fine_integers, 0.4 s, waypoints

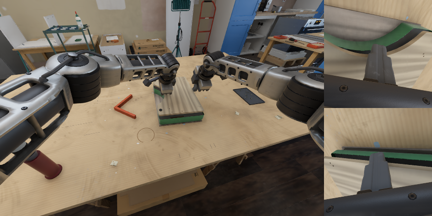R 695 -130 70, 44 12 -89, -86 -21 -46, 0. L 654 39 71, 45 13 -88, 85 23 47, 0. Base. Head 4 42. Camera 124 6 438, 74 5 -67, 7 -100 0
69459,-12993,6999,-21513,16804,-3951,0,65410,3943,7114,17038,22207,5664,0,0,0,0,693,7322

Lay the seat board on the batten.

67938,-11294,6599,-21544,16461,-3416,0,64111,2449,6914,17320,22091,5094,0,0,0,-3,669,7327
